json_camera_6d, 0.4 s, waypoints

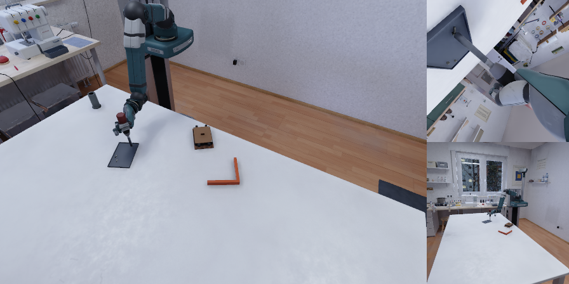R -428 -49 937, -72 48 -49, 69 47 -55, 0, tips 35 65 102, 20 40 64, 6 40 64. Base. Camera 780, 2 -70 -71
{"arm": {"position": [-0.428, -0.049, 0.937], "rotation": [0.030, 0.735, 0.677, 0.692, 0.474, -0.545], "gripper": 0.000, "thumb": [0.035, 0.065, 0.102], "index": [0.020, 0.040, 0.064], "middle": [0.006, 0.040, 0.064]}, "base": [0.000, 0.000, 0.000]}

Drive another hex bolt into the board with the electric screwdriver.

{"arm": {"position": [-0.416, -0.051, 0.944], "rotation": [0.033, 0.730, 0.683, 0.700, 0.470, -0.537], "gripper": 0.000, "thumb": [0.034, 0.066, 0.102], "index": [0.022, 0.049, 0.058], "middle": [0.006, 0.045, 0.060]}, "base": [0.000, 0.000, 0.000]}
